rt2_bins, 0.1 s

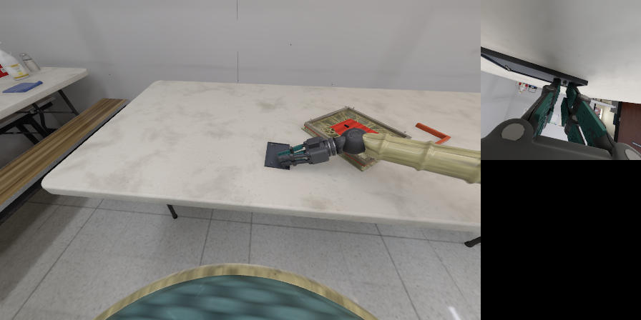R 629 -103 793, 1 90 -44, -100 1 0, 13. Base. Head 6 44. Camera 131 8 1258, 71 8 -70, 11 -99 0

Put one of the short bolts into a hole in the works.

0 128 128 128 128 128 128 241 128 128 128 128 128
